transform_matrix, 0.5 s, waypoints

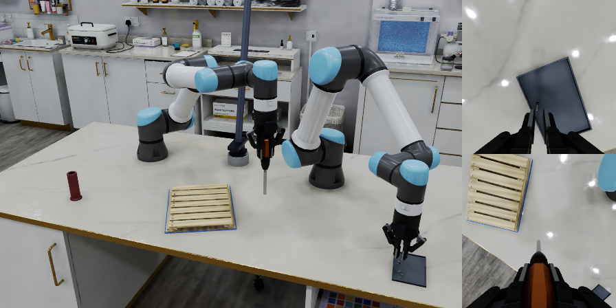R 477 266 293, 1 2 -100, -62 78 1, 30. L 557 725 53, 0 0 -100, 38 93 0, 12. Camera 1807 642 905, -85 -32 -41, -34 94 -2
right matrix: -0.785 -0.619 0.007 0.477 -0.619 0.785 0.019 0.266 -0.017 0.011 -1.000 0.293; gripper: 0.030
left matrix: -0.926 0.377 0.002 0.557 0.377 0.926 -0.003 0.725 -0.003 -0.002 -1.000 0.053; gripper: 0.012

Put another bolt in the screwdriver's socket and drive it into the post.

right matrix: -0.785 -0.619 0.008 0.477 -0.619 0.785 0.018 0.266 -0.018 0.009 -1.000 0.294; gripper: 0.021
left matrix: -0.694 0.720 0.009 0.545 0.720 0.694 0.001 0.730 -0.006 0.007 -1.000 0.037
